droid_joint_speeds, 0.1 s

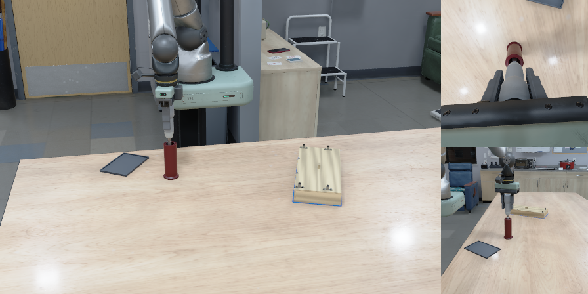R joints 41 29 28 118 -22 38 107, 461 -133 175, 0 0 -100, -96 27 0, 35. Torso joints 555. Base. Camera 2039 -276 771, -90 17 -39, 19 98 0

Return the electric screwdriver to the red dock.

[-0.09, 0.12, -0.10, 0.02, -0.09, -0.14, 0.08, 0.77, 0.000, 0.000, 0.000, 0.00]
